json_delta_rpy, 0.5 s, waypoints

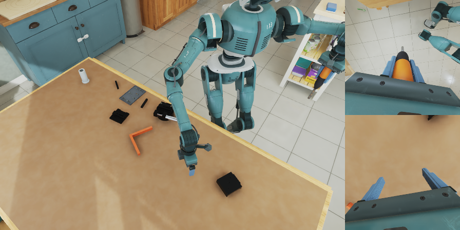R 565 -422 72, 0 3 -100, 100 8 0, 102. L 350 291 295, 0 0 -100, -94 -35 0, 35. Base. Camera 1033 -585 1019, -62 12 -77, 18 98 0

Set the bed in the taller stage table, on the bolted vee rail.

{"right": {"position": {"x": -0.2, "y": -0.3, "z": 0.1}, "rotation": {"roll": -0.1, "pitch": 0.0, "yaw": 0.0}}, "left": {"position": {"x": -0.1, "y": -0.1, "z": 1.1}, "grip": 0.23}, "base": {"forward": 40.5, "left": 41.1, "turn_left": 11.6}}
